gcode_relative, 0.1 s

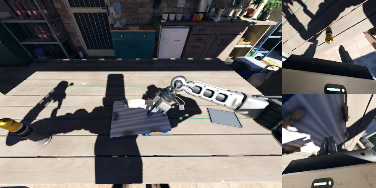R 380 -41 54, -21 54 -81, -96 7 29, 6. L 257 460 241, -1 0 -100, -69 -72 0, 68. Base. Head 1 47. Camera 120 1 481, 68 1 -73, 2 -100 0

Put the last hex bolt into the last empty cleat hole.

T1 G91 G1 X1.2 Y23.2 Z0.7 A1.1 B-2.1 C1.2 S0.0
